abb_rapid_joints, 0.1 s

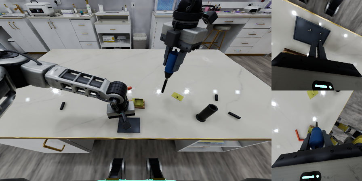R joints 120 36 -101 102 -65 92 -58, 412 -130 1051, 0 0 -100, -84 -54 0, 37. L joints 86 26 -109 119 -104 74 -76, 316 61 799, 0 0 -100, -14 99 0, 7. Torso joints 364. Base. Head 0 48. Camera 119 0 1236, 67 0 -74, 0 -100 0
T_ROB_R: MoveAbsJ [119.8,35.9,-100.8,102.0,-65.2,92.4,-58.2], vmax, fine, tool0;
T_ROB_R: g_MoveTo 37.4;
T_ROB_L: MoveAbsJ [86.1,26.2,-109.3,119.5,-104.0,73.8,-75.8], vmax, fine, tool0;
T_ROB_L: g_MoveTo 6.6;
Set_torso [364.4];
Set_base [0.0,0.0,0.0];
Set_head [0.0,48.0];

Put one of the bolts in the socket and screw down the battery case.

T_ROB_R: MoveAbsJ [120.0,35.9,-100.7,101.9,-65.1,92.6,-58.3], vmax, fine, tool0;
T_ROB_R: g_MoveTo 27.4;
T_ROB_L: MoveAbsJ [86.6,26.3,-110.0,119.2,-103.8,73.0,-85.1], vmax, fine, tool0;
T_ROB_L: g_MoveTo 8.3;
Set_head [0.0,47.9];
